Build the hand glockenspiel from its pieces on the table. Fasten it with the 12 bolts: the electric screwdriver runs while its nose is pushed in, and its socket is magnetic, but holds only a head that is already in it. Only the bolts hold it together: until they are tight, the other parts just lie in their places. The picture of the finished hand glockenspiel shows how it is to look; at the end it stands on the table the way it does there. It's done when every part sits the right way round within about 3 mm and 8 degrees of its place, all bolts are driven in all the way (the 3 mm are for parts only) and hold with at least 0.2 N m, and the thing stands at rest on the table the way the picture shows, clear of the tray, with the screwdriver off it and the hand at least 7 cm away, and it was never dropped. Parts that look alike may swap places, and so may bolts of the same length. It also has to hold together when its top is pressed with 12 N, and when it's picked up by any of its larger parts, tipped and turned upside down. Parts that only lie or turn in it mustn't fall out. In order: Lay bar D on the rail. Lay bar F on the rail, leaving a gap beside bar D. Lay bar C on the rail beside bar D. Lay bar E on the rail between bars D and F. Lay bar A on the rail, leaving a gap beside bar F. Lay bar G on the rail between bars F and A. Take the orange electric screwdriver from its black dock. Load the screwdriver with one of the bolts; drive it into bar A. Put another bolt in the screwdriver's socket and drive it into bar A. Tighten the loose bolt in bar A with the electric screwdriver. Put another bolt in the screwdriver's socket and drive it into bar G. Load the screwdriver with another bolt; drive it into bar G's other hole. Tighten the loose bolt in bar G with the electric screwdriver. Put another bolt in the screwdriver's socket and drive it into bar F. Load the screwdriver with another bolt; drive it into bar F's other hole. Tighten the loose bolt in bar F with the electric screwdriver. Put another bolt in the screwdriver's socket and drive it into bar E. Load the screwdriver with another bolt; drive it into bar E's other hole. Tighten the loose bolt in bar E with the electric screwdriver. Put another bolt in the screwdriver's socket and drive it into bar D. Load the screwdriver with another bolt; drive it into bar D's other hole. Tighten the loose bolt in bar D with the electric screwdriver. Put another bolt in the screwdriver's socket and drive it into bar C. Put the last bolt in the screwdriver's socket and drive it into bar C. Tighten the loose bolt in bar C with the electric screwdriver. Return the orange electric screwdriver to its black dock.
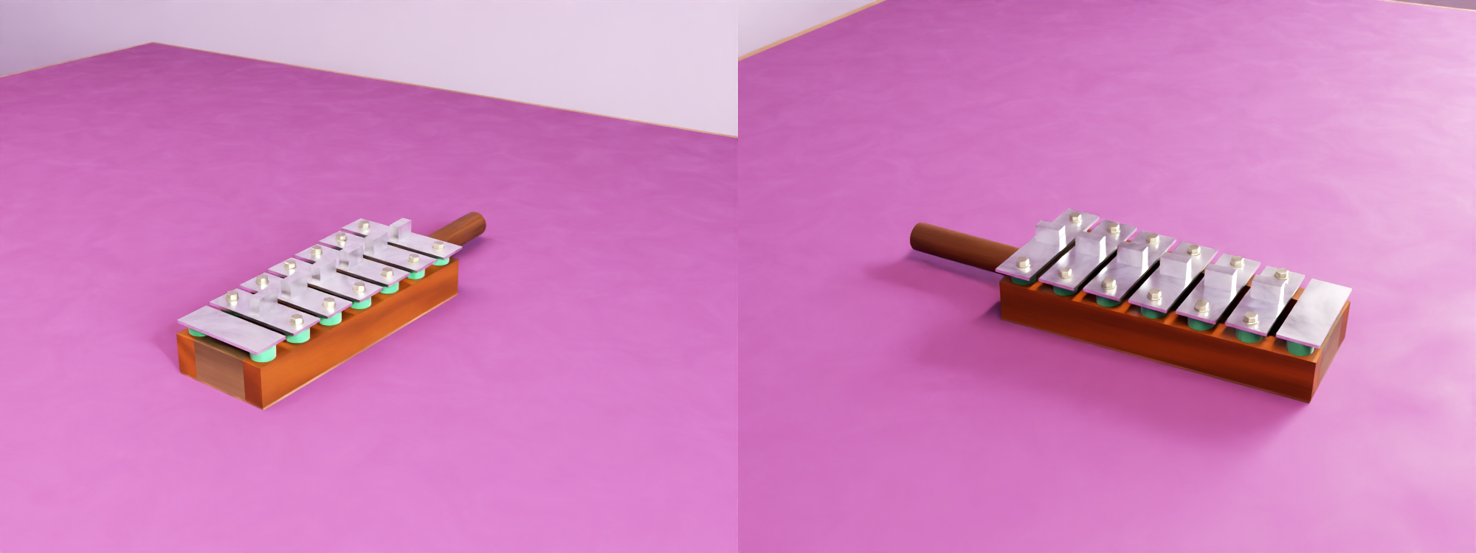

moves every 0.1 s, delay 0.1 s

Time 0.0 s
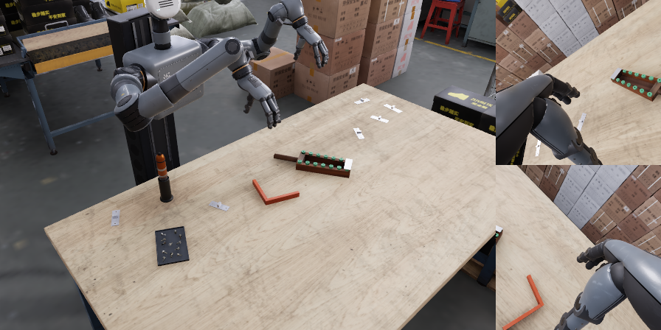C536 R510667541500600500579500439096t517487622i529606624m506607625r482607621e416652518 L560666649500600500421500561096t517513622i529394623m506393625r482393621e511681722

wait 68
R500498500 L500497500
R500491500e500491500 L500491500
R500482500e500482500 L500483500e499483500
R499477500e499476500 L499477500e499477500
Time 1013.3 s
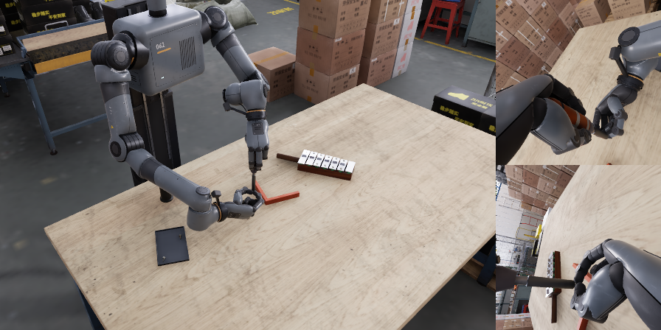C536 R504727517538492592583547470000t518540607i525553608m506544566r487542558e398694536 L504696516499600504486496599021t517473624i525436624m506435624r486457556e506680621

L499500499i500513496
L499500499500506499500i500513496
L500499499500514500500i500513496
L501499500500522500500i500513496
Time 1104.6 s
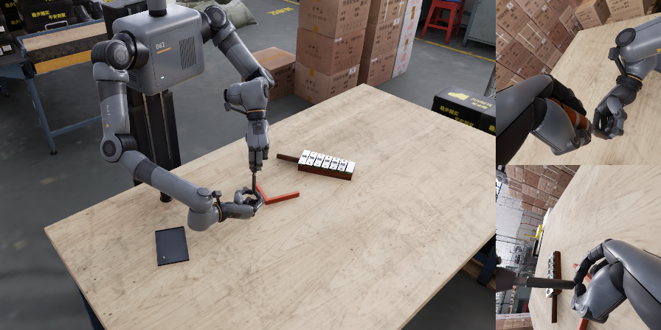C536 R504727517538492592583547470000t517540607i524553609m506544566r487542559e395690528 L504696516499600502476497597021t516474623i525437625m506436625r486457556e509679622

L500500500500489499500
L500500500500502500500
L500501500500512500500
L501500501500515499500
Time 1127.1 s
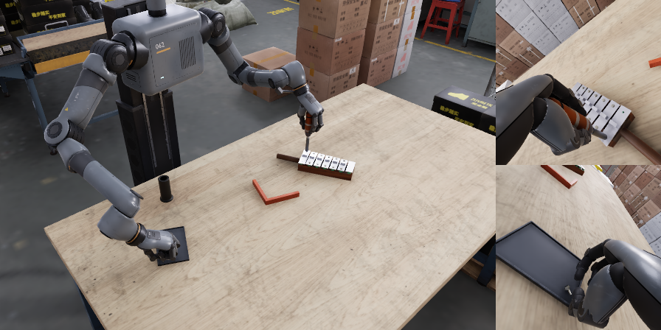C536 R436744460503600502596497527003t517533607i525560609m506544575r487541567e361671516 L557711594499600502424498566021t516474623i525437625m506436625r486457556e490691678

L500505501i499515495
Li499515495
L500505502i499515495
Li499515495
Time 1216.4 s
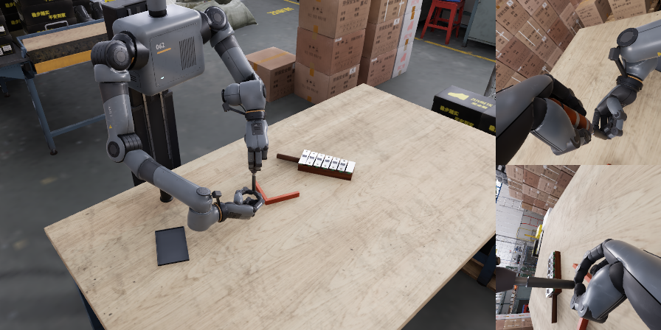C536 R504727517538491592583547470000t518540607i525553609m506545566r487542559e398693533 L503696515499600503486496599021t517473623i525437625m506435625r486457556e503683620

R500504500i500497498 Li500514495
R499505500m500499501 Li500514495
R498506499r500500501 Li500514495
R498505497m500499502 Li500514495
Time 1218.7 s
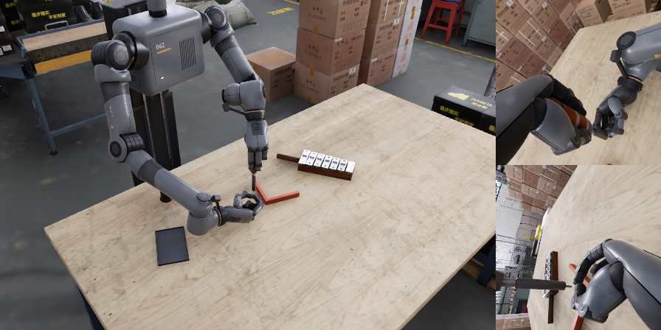C536 R504730516538491592583547470000t517541607i524552608m506544569r487541561e399692532 L503696515499600504486496599020t517473623i525437625m506435625r486457556e503683620

Li500514495
Li500515495
Li500514495
Li500514495
Li500514495
Li500514495
Li500514495
Li500514495
Li500514495
Li500514495
Li500514495
Li500514495
Li500514495
Li500514495
Li500514495
Li500514495
Li500514495
Li500514495
R498500498 L500496500i500514495
R495500492t500499500i500501500m500500502r500500502 L501489501i500514495e511492500
R492499486496498502500t500495500i500505501m500500505r500500504 L507486504i500514495e518489504
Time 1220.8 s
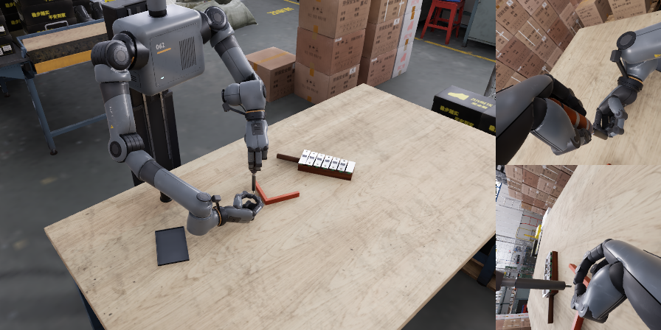C536 R503730515538491592583547470000t517541607i524552608m506544569r487541561e399692532 L503695515499600503486496599021t517473623i525437625m506435625r486457556e505681620

R490496484489495504500t500492501i501508501m500500506r500500505 L519491511500501500500t504467486i500514495
R489493488482492506500 L531496518i500514495
R489490494477490507500t500496500 L539501523500501500500i500515495m500518491
R489488499474489507500 L543503527500502500500i500515495
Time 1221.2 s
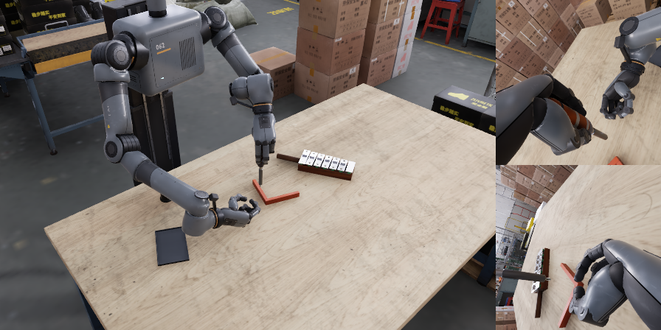C536 R498729509529513595583547468002t517534608i525560609m506544575r487541566e395689526 L513692521499600503487497599020t517473623i525437625m506435625r486457556e511680627

R490488501472489507500 L542504531i500515495
R490488502472488506500 L539503534500501500500t503467487i500514496
R490488503472488504500 L536504537500501500500i500514496
R490488504472488503500 L531503540500502500500i500515495
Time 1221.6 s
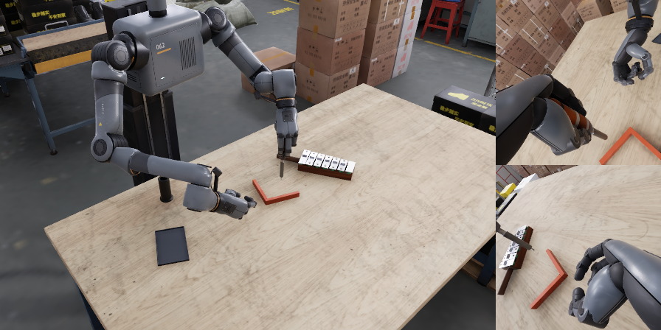C536 R493725509510553584584540464003t517533607i525560609m506544575r487541567e387685520 L531694535499600503489497599020t517473623i525437625m506435625r486457556e515680640

R489489504472488501500 L526503544i500515495
R489489504472488500500 L522503547t504467487i500515495
R489489504472488499500 L519503548501501500500i500514495
R489490505472488498500 L517503548501502500500i500514495
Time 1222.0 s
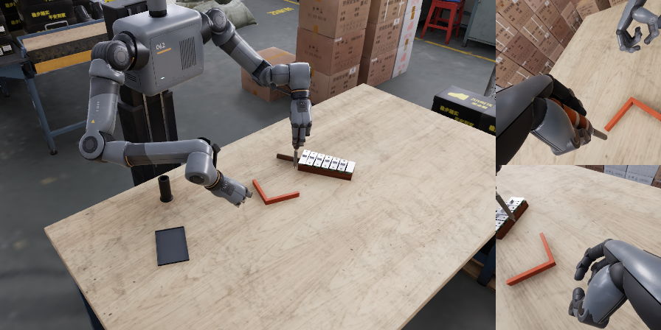C536 R488721509497584554590526465003t517533607i525560609m506544575r487541567e380681517 L542696555499600503491497600020t516473623i525437625m506435625r486457556e514681657

R489491505473489497500 L516503546i500514495
R489492504475490496500 L514504541500501500500i500514495
R490493503479490496500 L511506532i500514495
R492496503484492496500 L508510521i500514495
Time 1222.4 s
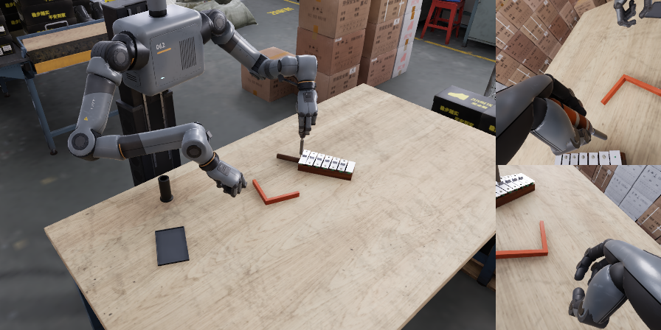C536 R483718510496599516596508474003t517533607i525560609m506544575r487541567e372679517 L549698574500600503493497600020t516473623i525437625m506435625r486457556e510680672

R494498502488495497500 L504513509i500514495
R497498500492497498500 L501511502501500500500i500514495
R498499500 L500505500i500514495
Li500514495
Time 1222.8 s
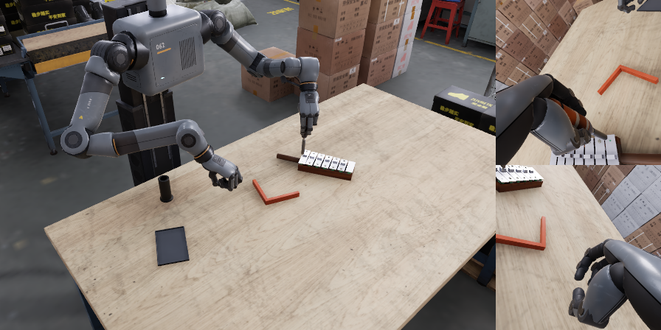C536 R481717510499600500598501480003t517533607i525560609m506544575r487541567e368678518 L551703578500600503493497600020t516473623i525437625m506435625r486457556e509681674

Li500514495
R500500500 Li500514495
Li500514495
Li500514495
Li500514495
Li500514495
Li500514496
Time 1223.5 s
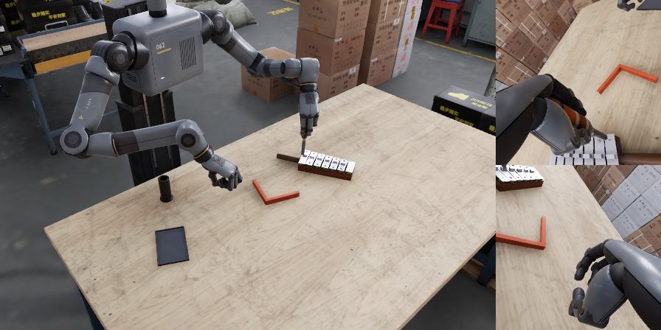C536 R481717510499600500598501480003t517533607i525560609m506544575r487541567e368679518 L551703578500600504493496600020t516473623i525437625m506435625r486457556e509681674

Li500514496
Li500514495
Li500515495
Li500515495
Li500514495
Li500514495
Li500514495
Lt505467487i500514495
Li500514495
Li500514495
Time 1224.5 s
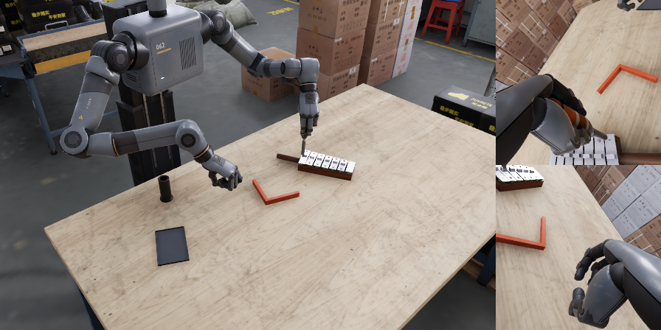C536 R481717510499600500598501480003t517533607i525560609m506544575r487541567e369679518 L551703578500600504493496600020t517473623i525437625m506435625r486457556e509681674

Li500515495
Li500515495
Li500515495
Li500515495
Li500515495
Li500515495
Lt503467487i500515495
Li500515495
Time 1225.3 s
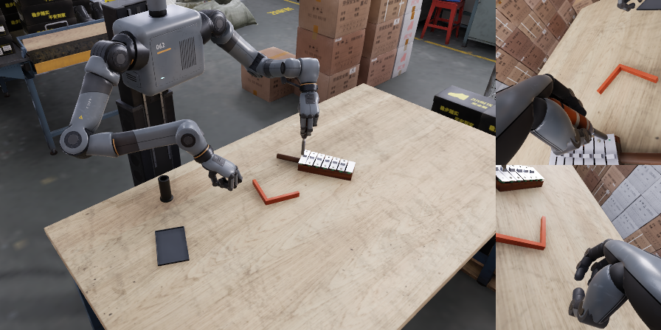C536 R481717510499600500598501480003t517533607i525560609m506544575r487541567e368679518 L551703578500600504493496600020t517473623i525437625m506435625r486457556e509681674

Li500515495
Li500515495
Li500515495
Li500515495
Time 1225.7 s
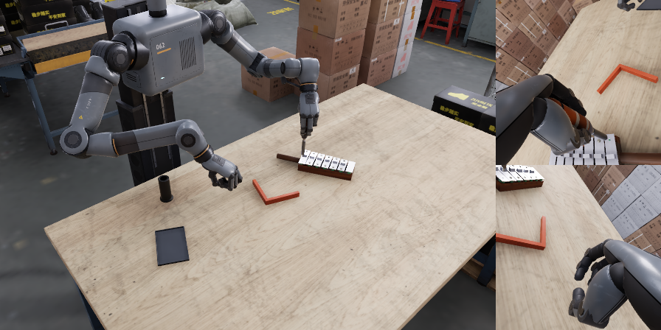C536 R481717510499600500598501480003t517533607i525560609m506544575r487541567e368679518 L551703578500600504493496600020t517473623i525437625m506435625r486457556e509681674

Li500515495
Lt504467487i500515495
Li500515495
Li500515495
L500500500i500515495
L500502500499500500500i500515495
L501505500i500515495
L501506501i500515495
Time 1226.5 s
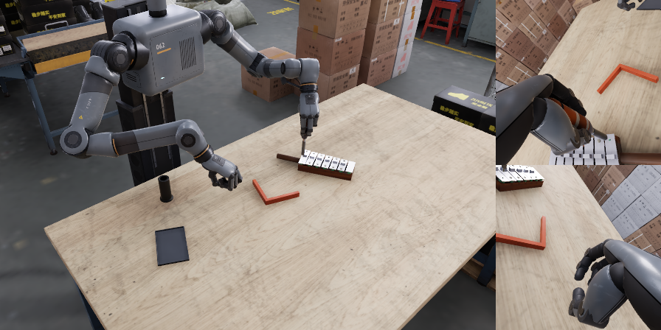C536 R481717510499600500598501480003t517533607i525560609m506544575r487541567e368679518 L551704578500600503493497600020t517473623i525437625m506435625r486457556e508681674

L500505500i500515495
L499506500i500515495
L499507500i500515495
L500505500i500515495
